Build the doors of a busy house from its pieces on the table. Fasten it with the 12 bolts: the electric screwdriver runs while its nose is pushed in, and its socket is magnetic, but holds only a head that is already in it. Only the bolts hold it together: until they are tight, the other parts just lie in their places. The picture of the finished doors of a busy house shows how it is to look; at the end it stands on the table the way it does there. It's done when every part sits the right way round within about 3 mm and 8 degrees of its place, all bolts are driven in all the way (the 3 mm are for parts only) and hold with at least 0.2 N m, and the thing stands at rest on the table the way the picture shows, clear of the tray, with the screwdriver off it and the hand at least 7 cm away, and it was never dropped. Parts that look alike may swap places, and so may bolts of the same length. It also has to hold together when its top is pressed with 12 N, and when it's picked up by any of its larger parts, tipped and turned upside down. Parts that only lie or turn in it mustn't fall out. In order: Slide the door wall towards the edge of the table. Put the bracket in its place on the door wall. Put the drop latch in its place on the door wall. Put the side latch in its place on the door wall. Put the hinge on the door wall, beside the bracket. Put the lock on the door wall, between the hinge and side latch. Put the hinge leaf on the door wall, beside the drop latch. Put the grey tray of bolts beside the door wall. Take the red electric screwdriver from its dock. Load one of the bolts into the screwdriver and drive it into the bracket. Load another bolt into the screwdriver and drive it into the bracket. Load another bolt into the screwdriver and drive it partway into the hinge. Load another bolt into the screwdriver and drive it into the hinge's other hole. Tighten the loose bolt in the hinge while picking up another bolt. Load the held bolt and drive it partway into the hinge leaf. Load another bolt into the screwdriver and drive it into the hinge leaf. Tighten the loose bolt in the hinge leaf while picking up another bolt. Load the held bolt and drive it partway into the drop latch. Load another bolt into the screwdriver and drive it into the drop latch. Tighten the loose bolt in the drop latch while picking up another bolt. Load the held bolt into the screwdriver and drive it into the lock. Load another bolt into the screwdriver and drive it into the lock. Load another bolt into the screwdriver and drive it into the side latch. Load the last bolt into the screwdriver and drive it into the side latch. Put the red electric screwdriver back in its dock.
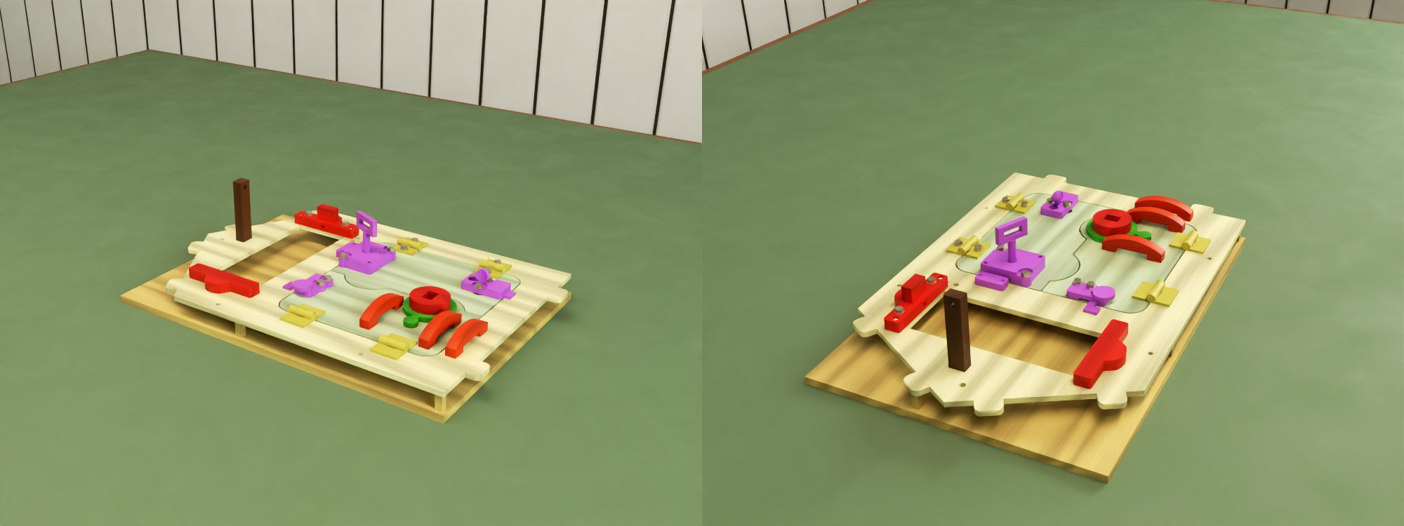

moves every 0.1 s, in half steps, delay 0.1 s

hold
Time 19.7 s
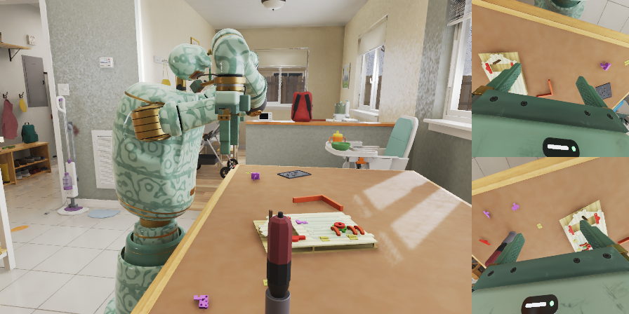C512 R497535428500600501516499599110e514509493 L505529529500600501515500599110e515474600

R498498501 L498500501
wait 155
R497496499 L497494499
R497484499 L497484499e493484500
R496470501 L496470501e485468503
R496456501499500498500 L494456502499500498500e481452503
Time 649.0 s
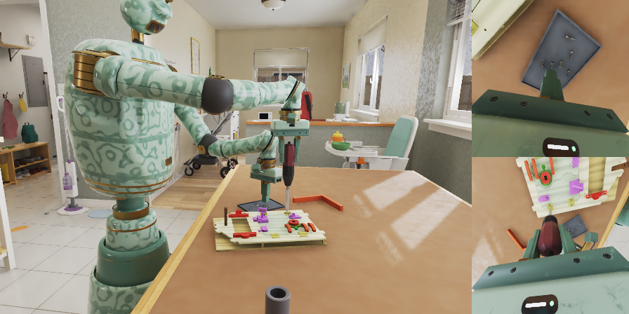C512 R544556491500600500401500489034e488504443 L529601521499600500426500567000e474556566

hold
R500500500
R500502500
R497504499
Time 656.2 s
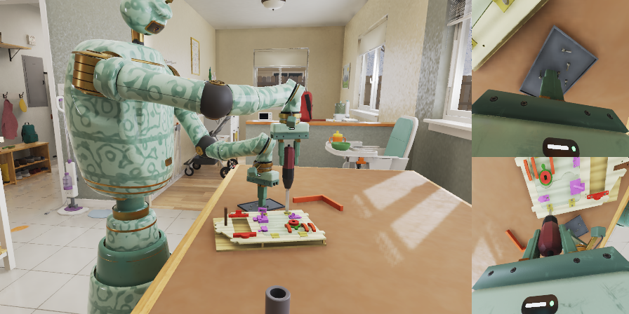C512 R544558491500600499401500489034e488507444 L526603517499600500426500567000e472557565

hold
hold
L500502500
L501502502
L502502506
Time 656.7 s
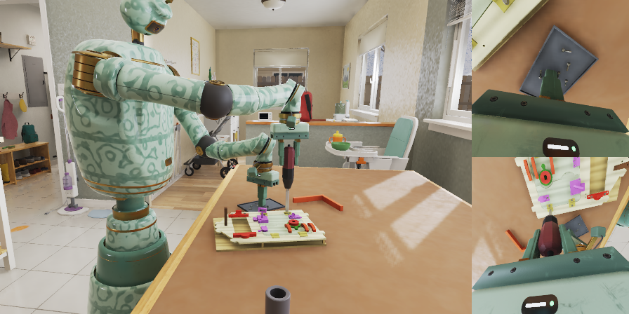C512 R544558491500600499401500489034e488507444 L526603517500600500426500567000e472557565

L502502511
L502502511
L502502511
L502502511
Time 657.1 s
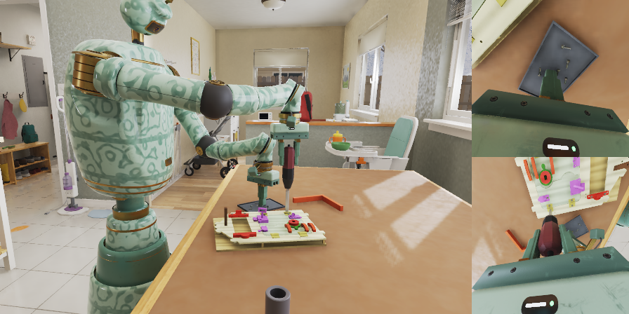C512 R544558491500600499401500489034e488507444 L526603519500600499426500567000e472557566

hold
hold
L500496500
L502492503500500500514
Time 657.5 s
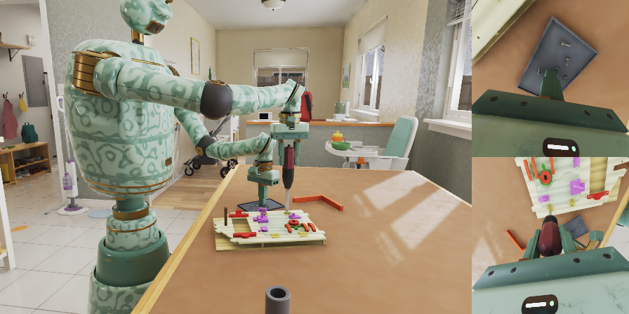C512 R544558491500600499401500489034e488507444 L526603520499600500426500567000e472558566

L511488509500500500509
L518488517
R500508500 L513492513
hold
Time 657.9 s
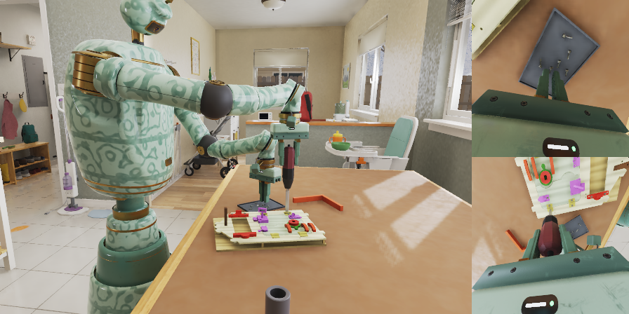C512 R544558491500600499401500489034e488507444 L529601522499600500426500567008e473557567

R499508498
hold
hold
hold
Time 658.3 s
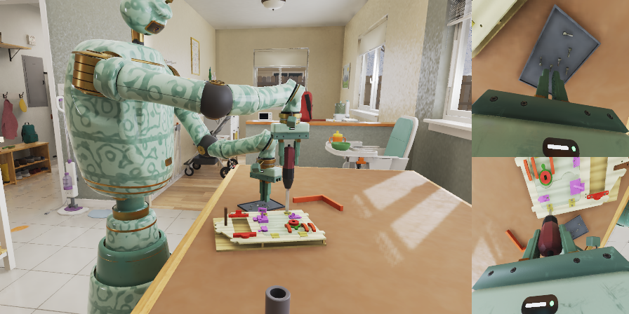C512 R544558491500600499401500489034e488507444 L529601522499600500426500567008e473557567

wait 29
L501502502500504500500
L501506502500508500500
L501508502500510500500
L500510500500512500500
